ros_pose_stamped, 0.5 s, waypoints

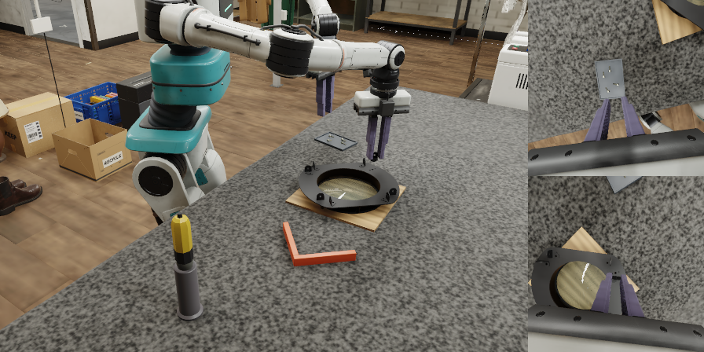R 555 -169 846, 0 0 -100, 98 21 0, 18. L 425 86 862, 4 3 -100, -61 -79 -5, 24. Base. Camera 373 -1291 1400, -9 87 -49, 100 10 0
right_pose: {position: {x: 0.5550, y: -0.1686, z: 0.8457}, orientation: {x: 0.627, y: 0.779, z: 0.000, w: 0.000}}
right_gripper: {position: 0.0177}
left_pose: {position: {x: 0.4253, y: 0.0858, z: 0.8619}, orientation: {x: -0.946, y: 0.323, z: -0.014, w: 0.023}}
left_gripper: {position: 0.0245}
base: {forward: 0.0000, left: 0.0000, turn_left: 0.000}

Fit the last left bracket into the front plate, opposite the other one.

right_pose: {position: {x: 0.5574, y: -0.1666, z: 0.8394}, orientation: {x: 0.627, y: 0.779, z: -0.002, w: 0.003}}
right_gripper: {position: 0.0151}
left_pose: {position: {x: 0.4253, y: 0.0857, z: 0.8619}, orientation: {x: -0.946, y: 0.323, z: -0.014, w: 0.023}}
base: {forward: 0.0000, left: -0.0001, turn_left: 0.000}
